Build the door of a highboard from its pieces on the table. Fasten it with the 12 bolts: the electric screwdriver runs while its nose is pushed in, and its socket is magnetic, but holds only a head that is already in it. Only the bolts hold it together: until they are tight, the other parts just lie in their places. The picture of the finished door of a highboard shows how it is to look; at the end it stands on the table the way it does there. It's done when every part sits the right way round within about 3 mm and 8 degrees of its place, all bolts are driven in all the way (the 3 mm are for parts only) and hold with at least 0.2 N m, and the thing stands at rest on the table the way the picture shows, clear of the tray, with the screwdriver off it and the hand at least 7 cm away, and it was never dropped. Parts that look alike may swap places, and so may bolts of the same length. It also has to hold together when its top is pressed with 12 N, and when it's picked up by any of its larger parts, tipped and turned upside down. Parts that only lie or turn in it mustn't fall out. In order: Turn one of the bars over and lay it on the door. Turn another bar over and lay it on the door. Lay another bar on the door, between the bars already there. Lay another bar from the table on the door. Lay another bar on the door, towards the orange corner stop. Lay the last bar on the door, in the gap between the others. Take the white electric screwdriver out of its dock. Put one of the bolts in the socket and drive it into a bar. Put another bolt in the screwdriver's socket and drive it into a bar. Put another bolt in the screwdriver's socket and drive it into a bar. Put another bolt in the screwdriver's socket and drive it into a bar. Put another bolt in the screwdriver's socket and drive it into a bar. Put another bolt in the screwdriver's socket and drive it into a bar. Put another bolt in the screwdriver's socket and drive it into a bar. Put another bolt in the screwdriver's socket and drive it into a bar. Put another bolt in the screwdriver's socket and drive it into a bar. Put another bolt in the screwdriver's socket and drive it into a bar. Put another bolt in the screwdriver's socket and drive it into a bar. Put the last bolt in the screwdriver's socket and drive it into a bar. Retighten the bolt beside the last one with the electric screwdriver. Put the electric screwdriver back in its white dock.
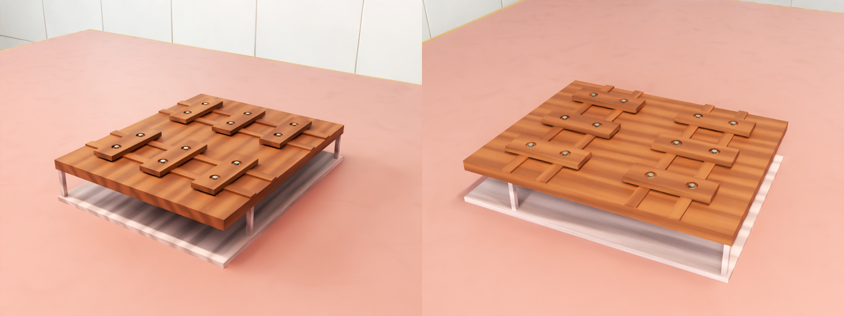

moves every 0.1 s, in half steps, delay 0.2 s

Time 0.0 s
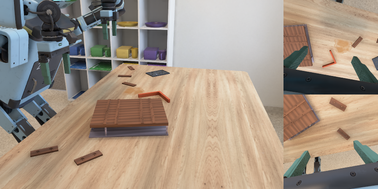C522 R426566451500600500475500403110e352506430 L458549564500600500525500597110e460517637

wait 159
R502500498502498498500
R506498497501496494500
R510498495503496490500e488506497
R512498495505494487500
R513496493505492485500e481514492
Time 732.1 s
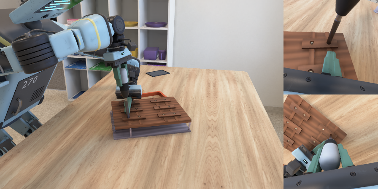C522 R480579472515599492451501413036e426536415 L482614480495556417400503508000e464581600

hold
hold
R504502498502500500500
R504502496
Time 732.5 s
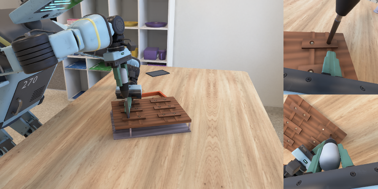C522 R480579472515598492451501413036e426536415 L482614480495556417400503508000e464581600

R504502496502500500500
R502502496
R502502496502500498500
hold
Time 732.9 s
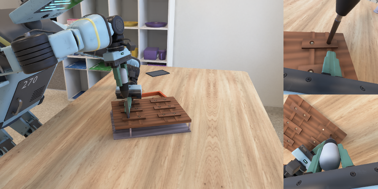C522 R480579472516598492451501413036e426536415 L482614480495556417400503508000e464581600

hold
hold
hold
hold
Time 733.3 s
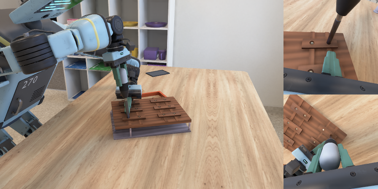C522 R480579472517598492451502413036e426536414 L482614480495556417400503508000e464581600

hold
hold
hold
R502504498500500504500
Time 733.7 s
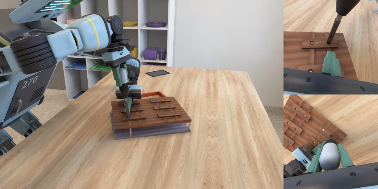C522 R480579472518598492451502413036e426536414 L482614480495556417400503508000e464581600

hold
R502504496
hold
hold
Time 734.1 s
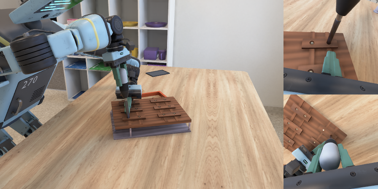C522 R480579472518598492451502413036e426536414 L482614480495556417400503508000e464581600

hold
hold
hold
R502504496498500504500
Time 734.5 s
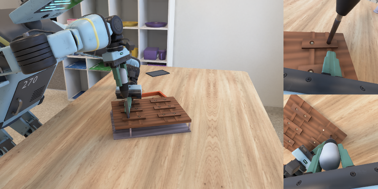C522 R480579472518598492451502413036e426536414 L482614480495555417400503508000e464581600

hold
hold
hold
R501504494500500504500
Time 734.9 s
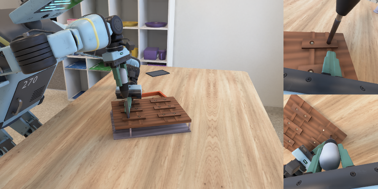C522 R480579472518598492451502413036e426536414 L482614480495555417400503508000e464581600

R501504494502500502500
hold
R501504494
R499504494502500500500
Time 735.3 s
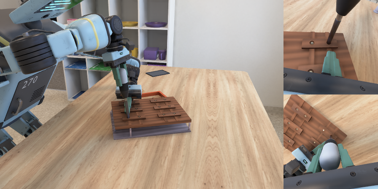C522 R480579472519598492452502412036e425536414 L482614480495555417400503508000e464581600

R499504492504500500500
hold
hold
R499504494502502500500
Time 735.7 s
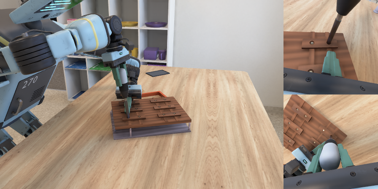C522 R480579472519598493452503412036e425536413 L482614480495555417400503508000e464581600

hold
hold
hold
hold
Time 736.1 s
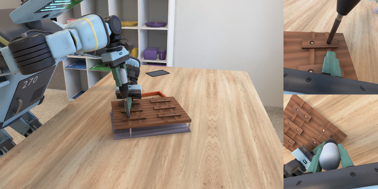C522 R480579472520598492451503413036e425536413 L482614480495555417400503508000e464581600

R501504494
hold
R501506492504500502500
R499504492
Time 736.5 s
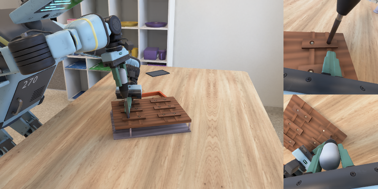C522 R480579472520598492451503413036e425536413 L482614480495555417400503508000e464581600

R501504492
R501504492504500500500
hold
hold
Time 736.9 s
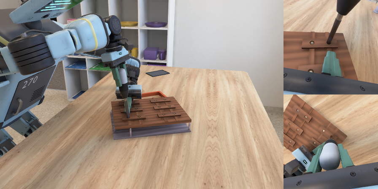C522 R480579471521598493452504413036e425536413 L482614480495555417400503508000e464581600

hold
hold
hold
hold
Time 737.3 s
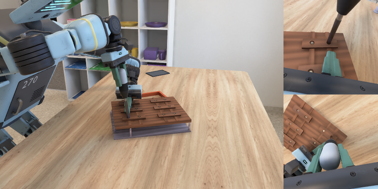C522 R480579471521598493452504413036e425536412 L482614480495555417400503508000e464581600

hold
R503504492504500502500
R503502492506500503500
R503502490509500505500
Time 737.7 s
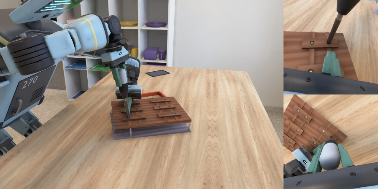C522 R480579471521597493452504413036e425536412 L482614480495555417400503508000e464581600

R503502490511498505500
R503502490513498505500
R503502490513500507500
R503502488515500507500
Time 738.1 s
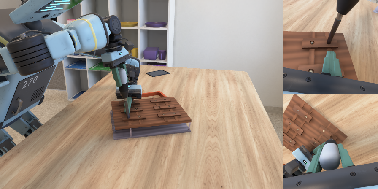C522 R480579471521598493453504412036e424537412 L482614480495555417400503508000e464581600

R503502488515500507500
hold
hold
hold
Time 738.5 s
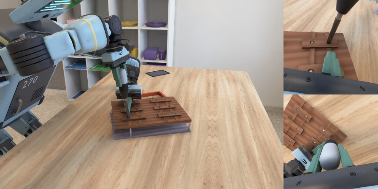C522 R480579471519598495453505412036e424537412 L482614480495555417400503508000e464581600

hold
hold
R503502490510500503500
R503502490508500501500
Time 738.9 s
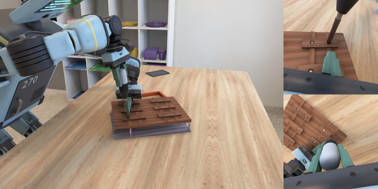C522 R480579471519598495453505412036e424537411 L482614480495555417400503508000e464581600

R501502490506502501500
R501502490506502499500
R501502488504502500500
R501502488502502500500
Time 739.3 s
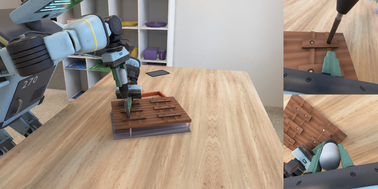C522 R480579471519598495452505412036e424537411 L482614480495555417400503508000e464581600

hold
R501504488500500498500
hold
hold
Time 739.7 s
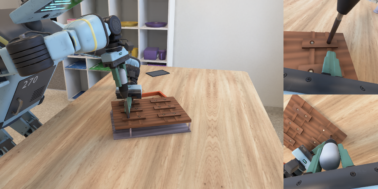C522 R479579471520598495452505412036e424537412 L482614480495555417400503508000e464581600

hold
hold
hold
R503504486502502500500
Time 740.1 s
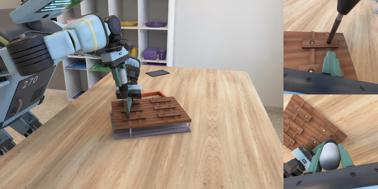C522 R479579471520598494453505412036e424537412 L482614480495555417400503508000e464581600

hold
hold
hold
hold
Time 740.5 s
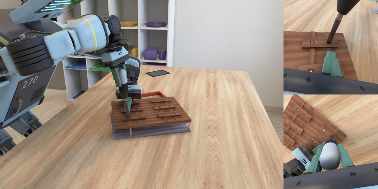C522 R479579471520598494453504412036e424537412 L482614480495555417400503508000e464581600

hold
hold
hold
hold
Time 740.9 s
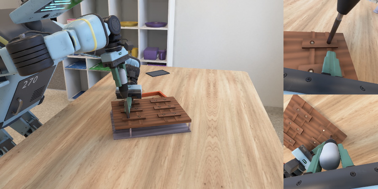C522 R479579471520598494453505412036e424537412 L482614480495555417400503508000e464581600

hold
hold
hold
hold
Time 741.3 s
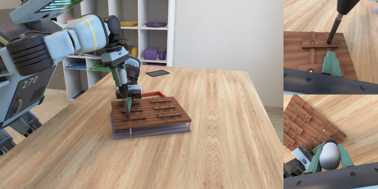C522 R479579471521598494453505412036e424537412 L482614480495555417400503508000e464581600

hold
hold
hold
hold
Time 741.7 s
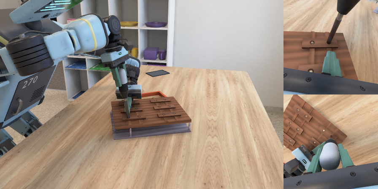C522 R479579471521598494453505412036e424537412 L482614480495555417400503508000e464581600

hold
hold
hold
hold
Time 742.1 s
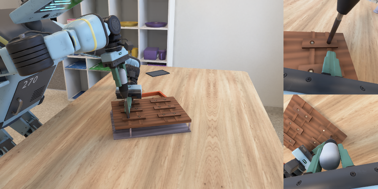C522 R479579471521598494453505412036e424537412 L482614480495555417400503508000e464581600

hold
hold
hold
hold
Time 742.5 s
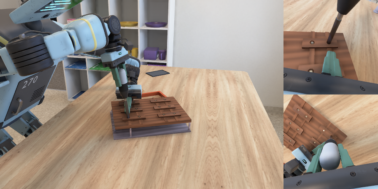C522 R479579471521598494453505412036e424537412 L482614480495555417400503508000e464581600

hold
hold
hold
hold
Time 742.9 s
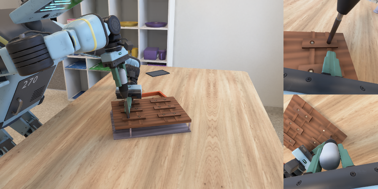C522 R479579471521598494453505412036e424537412 L482614480495555417400503508000e464581600

hold
hold
hold
hold
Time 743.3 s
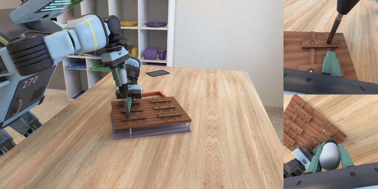C522 R480579471521598494453505412036e424537412 L482614480495555417400503508000e464581600

hold
hold
hold
hold
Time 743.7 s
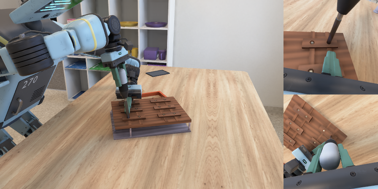C522 R479579471521598494453505412036e424537412 L482614480495555417400503508000e464581600

hold
hold
hold
hold
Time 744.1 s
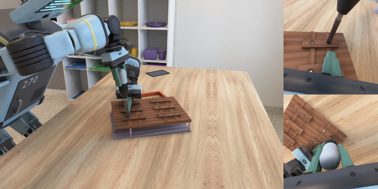C522 R480579471521598494453505412036e424537412 L482614480495555417400503508000e464581600

hold
hold
hold
hold
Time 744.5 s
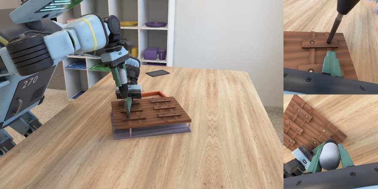C522 R479579471521598494453505412036e424537412 L482614480495555417400503508000e464581600

hold
hold
hold
hold
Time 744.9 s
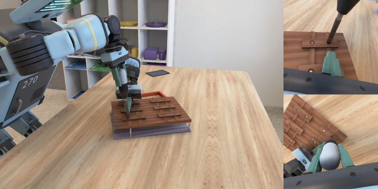C522 R480579471521598494453505412036e424537412 L482614480495555417400503508000e464581600

hold
hold
hold
hold
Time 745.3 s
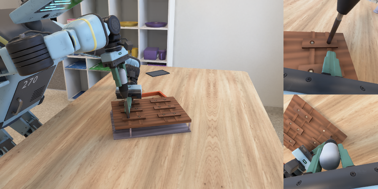C522 R480579471521598494453505412036e424537412 L482614480495555417400503508000e464581600

hold
hold
hold
hold
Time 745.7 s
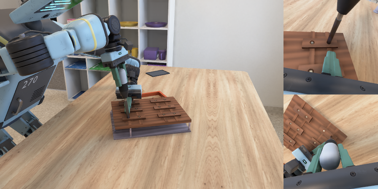C522 R480579471521597494453505412036e424537412 L482614480495555417400503508000e464581600

hold
hold
hold
hold
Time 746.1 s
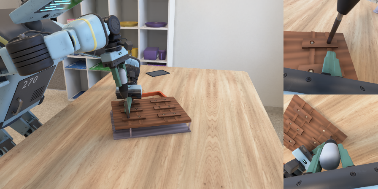C522 R480579471521597494453505412036e424537412 L482614480495555417400503508000e464581600

hold
hold
hold
hold
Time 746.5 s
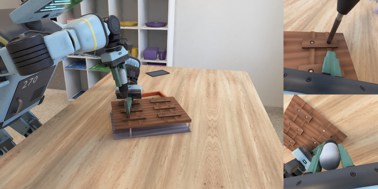C522 R480579471521598494453505412036e424537412 L482614480495555417400503508000e464581600

hold
hold
R501504486
hold
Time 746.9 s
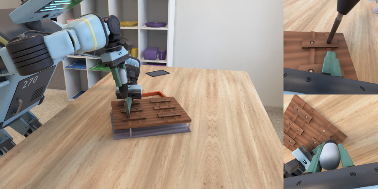C522 R480579471521597494453505412036e424537412 L482614480495555417400503508000e464581600

R500504484
hold
R500504482504502502500
hold
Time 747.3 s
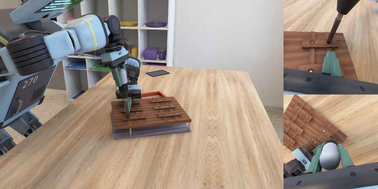C522 R480579471521597494453505412036e424537411 L482614480495555417400503508000e464581600

R502506480
hold
hold
hold
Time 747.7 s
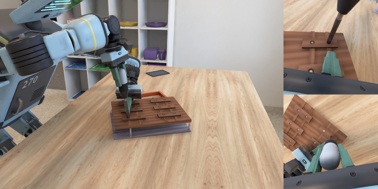C522 R479579471522597494453505412036e424537411 L482614480495555417400503508000e464581600

R500506482504502502500
hold
hold
hold
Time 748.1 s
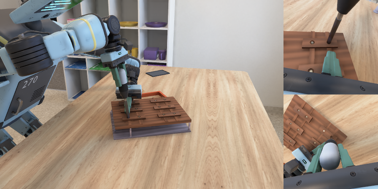C522 R479579471522597494453505412036e424537411 L482614480495555417400503508000e464581600

hold
hold
R502506482
hold
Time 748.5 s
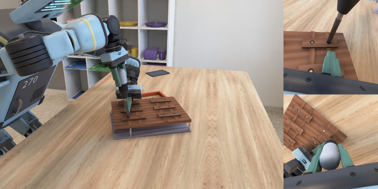C522 R479579471522597494453505412036e424537411 L482614480495555417400503508000e464581600

hold
hold
hold
hold
